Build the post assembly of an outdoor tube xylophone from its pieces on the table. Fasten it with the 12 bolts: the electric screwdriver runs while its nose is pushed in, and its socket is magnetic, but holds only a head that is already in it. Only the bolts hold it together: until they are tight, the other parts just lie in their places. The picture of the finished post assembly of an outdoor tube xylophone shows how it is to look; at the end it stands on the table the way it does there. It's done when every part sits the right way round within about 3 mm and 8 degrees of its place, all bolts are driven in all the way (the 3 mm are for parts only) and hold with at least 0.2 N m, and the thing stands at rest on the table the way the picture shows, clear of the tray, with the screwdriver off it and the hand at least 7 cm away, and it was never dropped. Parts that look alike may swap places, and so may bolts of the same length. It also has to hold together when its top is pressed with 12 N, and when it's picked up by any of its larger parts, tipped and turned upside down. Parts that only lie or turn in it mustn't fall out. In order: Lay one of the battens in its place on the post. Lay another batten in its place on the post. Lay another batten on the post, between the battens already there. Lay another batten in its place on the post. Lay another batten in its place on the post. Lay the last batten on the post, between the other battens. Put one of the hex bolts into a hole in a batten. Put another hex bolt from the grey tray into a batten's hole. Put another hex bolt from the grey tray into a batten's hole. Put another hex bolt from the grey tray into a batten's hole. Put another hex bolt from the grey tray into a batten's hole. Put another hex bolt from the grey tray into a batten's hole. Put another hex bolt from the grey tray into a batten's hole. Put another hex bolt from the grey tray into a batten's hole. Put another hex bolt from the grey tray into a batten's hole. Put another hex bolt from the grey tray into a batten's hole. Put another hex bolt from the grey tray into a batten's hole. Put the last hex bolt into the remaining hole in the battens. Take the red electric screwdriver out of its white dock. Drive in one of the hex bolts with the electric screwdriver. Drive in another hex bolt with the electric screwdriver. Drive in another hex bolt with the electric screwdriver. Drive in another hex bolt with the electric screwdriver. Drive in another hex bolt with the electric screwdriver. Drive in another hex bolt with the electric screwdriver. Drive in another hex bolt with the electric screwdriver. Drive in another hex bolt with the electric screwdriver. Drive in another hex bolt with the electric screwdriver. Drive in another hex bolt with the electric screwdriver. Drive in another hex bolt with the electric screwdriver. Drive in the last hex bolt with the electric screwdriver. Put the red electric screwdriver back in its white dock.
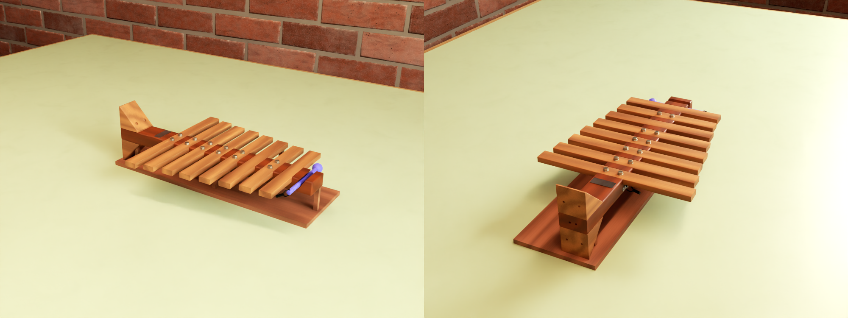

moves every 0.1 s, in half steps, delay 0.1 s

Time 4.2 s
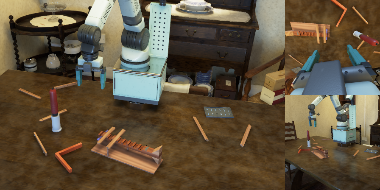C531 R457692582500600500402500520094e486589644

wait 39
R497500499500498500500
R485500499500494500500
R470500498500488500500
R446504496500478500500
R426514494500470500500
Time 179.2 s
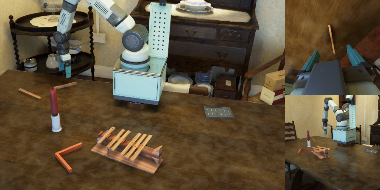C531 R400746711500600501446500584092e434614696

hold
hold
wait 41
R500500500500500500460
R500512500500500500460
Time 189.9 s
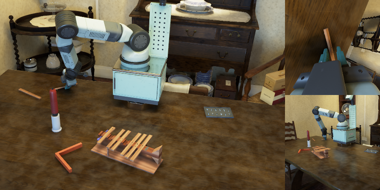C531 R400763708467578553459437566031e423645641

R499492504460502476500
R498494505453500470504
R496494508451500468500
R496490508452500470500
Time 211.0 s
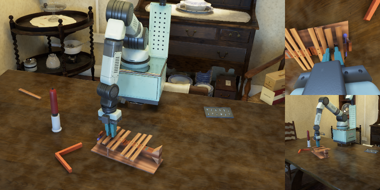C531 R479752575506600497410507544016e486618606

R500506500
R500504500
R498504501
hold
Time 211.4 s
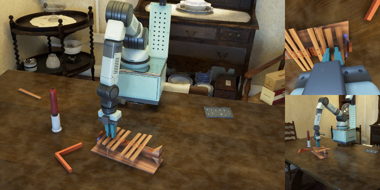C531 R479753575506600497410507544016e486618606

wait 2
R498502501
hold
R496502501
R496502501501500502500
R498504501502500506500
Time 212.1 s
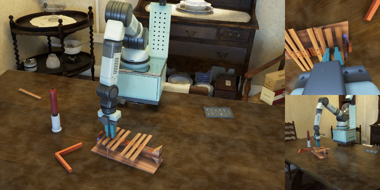C531 R479753575506600497410507544016e485618606

R500504500503500508500
R500502500505500507500
R500502500
R500502500501500502500
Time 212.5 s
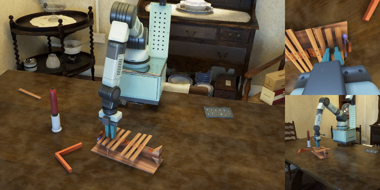C531 R479753575502600500410502544016e490619604

hold
hold
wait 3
Re488500502
hold
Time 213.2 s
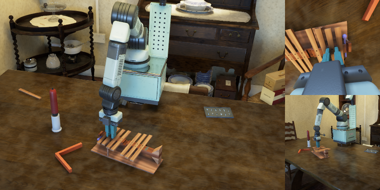C531 R479753575501600499410501544016e491619604

hold
R500500500
R500498500500500500514
R500498500500500500505
hold
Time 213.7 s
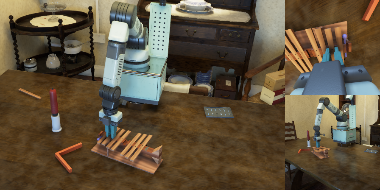C531 R479753576501600499410502544016e490619604

hold
hold
hold
hold
R500496500
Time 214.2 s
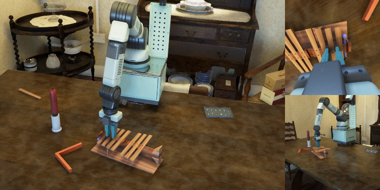C531 R479753576501600499410502544021e490619604

R501492502500500500533
R501486504
R502478506500500500539
R503472509
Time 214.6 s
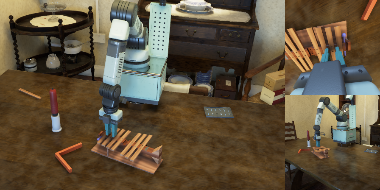C531 R479751576501600499410502544029e490618605

R506470513
R506476513
R505482509
hold
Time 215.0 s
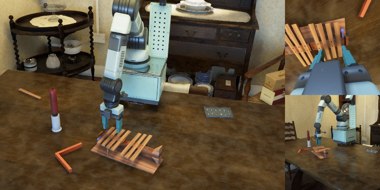C531 R480745578501600499410502544060e492613609

R501498502
hold
R500500500
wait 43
R495498504500500500504
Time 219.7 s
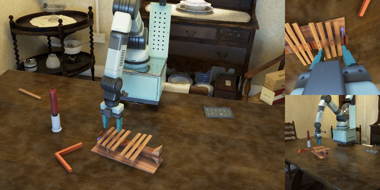C531 R480745579501600499410502544060e492612610

R486492513
R467486528500502500509
R447480544
R433478557501506502504
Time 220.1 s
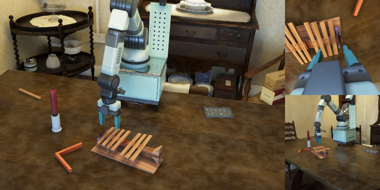C531 R475743583501600499411502545069e490610612

R424478567501508502500
R419480571501512502503
R415482572500514500500
R417488571500516500504
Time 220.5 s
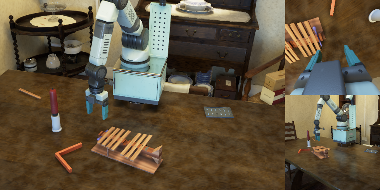C531 R459738597500600499414501551076e479605621

R417492573501518502500
R421494570503518501503
R419494571500520500500
R416494569500524500504
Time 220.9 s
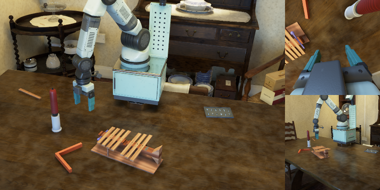C531 R441736612500600500421500561083e468602630

R415496572501526502500
R414496570501526502503
R414496570500528500500
R414498568500530500503
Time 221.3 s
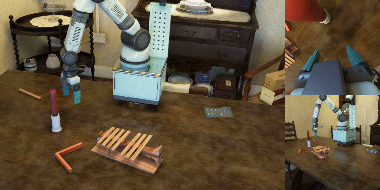C531 R423735626500600499434500575090e457603639

R412502571500532500500
R412504571502532499500
R415504567500534500500
R418506569501538502500
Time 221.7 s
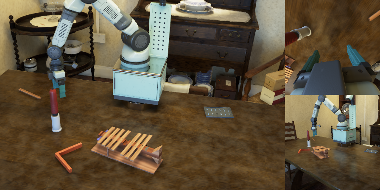C531 R405736641500600500453500588093e447606647

R418506569501540502500
R414508570500544500500
R418510569500546500500
R420512568500550500500
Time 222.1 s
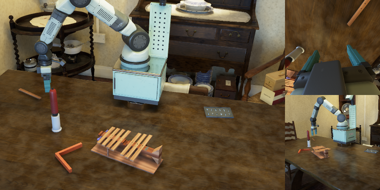C531 R387737656500600500482500598093e438612653

R419512566501556502500
R422514563501558502500
R425518560500558500500
R431520558500554500500
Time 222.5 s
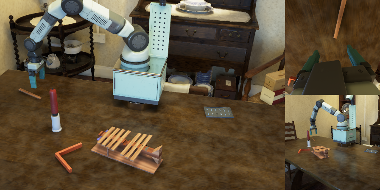C531 R370740670500600500523500597093e428622656

R434520555501546502500
R444518545501534502500
R459516533500520500500
R475512519500508500500
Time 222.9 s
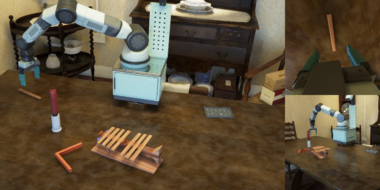C531 R357744680500600500551500586093e420634660

R489506510
R498502501
hold
hold
hold
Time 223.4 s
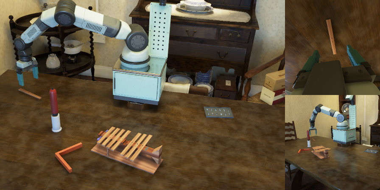C531 R355745682500600500553500585093e418638662

R500500500
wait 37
R500504500500500500460
R497520503500500500460
R495540504500500500460
R494562506500502500460
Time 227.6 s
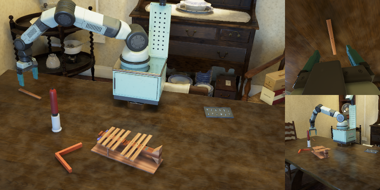C531 R355747682500600500553500585082e418639662

R493576509500502500460
R494570506500500500471
R496552501
R498532501501500502500
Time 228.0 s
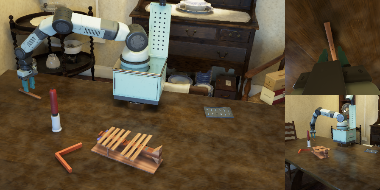C531 R354761684500600500553500585027e414650664

R501522502
R500512500
hold
R500502500
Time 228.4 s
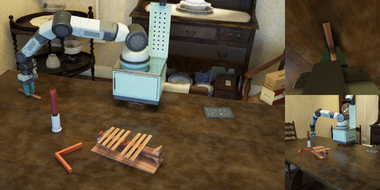C531 R354766684500600500553500585024e413654665

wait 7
R501498497
hold
R500498500
hold
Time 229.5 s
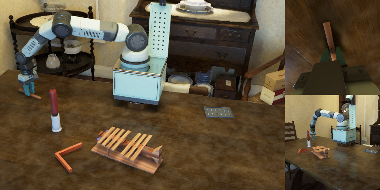C531 R354766683499600500553500585024e413654665

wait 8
R500500500500500500476
hold
hold
hold
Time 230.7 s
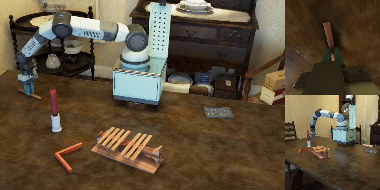C531 R354766683499600500553500585016e413654665

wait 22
R500494500
R501486497
R508474493
R518462483
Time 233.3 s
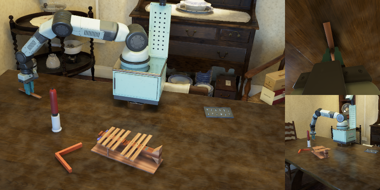C531 R354764683499600500553500585016e413653664

R534454471498498501500e524442471
R553450458
R567454449498496501500
R575460440498494501500
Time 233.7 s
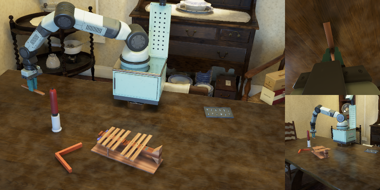C531 R363754676498600499552501585016e418641659

R581466434498490501500
R583468433497488499500
R581472436497488499500
R583474433498486501500
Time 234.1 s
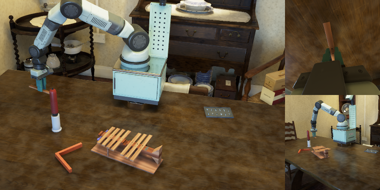C531 R379747663498600497546503589016e427625652

R582478431500486500500
R582482431499484498500
R583484433497482499500
R583484433498482501500
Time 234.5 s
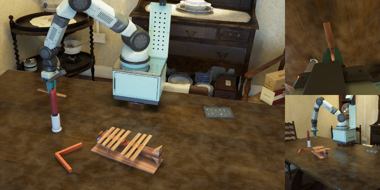C531 R397743649498600497536504593016e438615647

R580486432500480500500
R582488431499478498500
R581490434497478499500
R577490435498478501500
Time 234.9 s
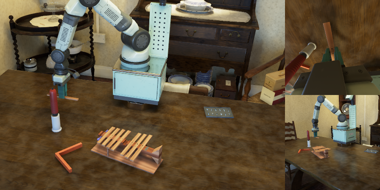C531 R414740635498600496522505598016e448608641

R578494433500474500500
R578496433500474500500
R583498429497472499500
R586494430497470499500
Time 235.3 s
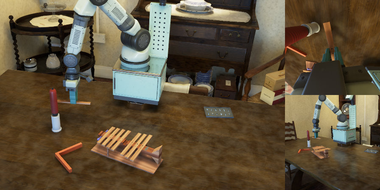C531 R431739621499600495503505600016e458604635

R585494433499468498500
R583496433500468500500
R583498433498466501500
R583500433497462499500
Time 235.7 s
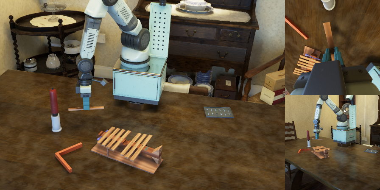C531 R448738606500600494480506598016e469603628

R583502433499460498500
R582504431500458500500
R580506432500456500500
R578508433499452498500
